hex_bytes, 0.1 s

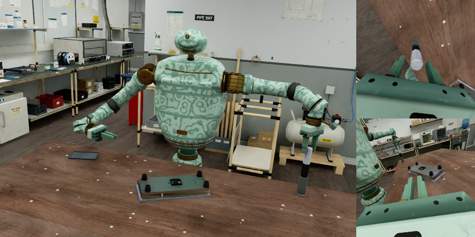R -298 583 1554, 89 7 -44, -44 0 -90, 10. L 619 528 1374, 0 100 -1, -83 0 -55, 54. Base. Camera 1515, 2 29 96, 100 -5 0

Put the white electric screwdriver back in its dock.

800800800800800800E7E80480275880080080081D800800800
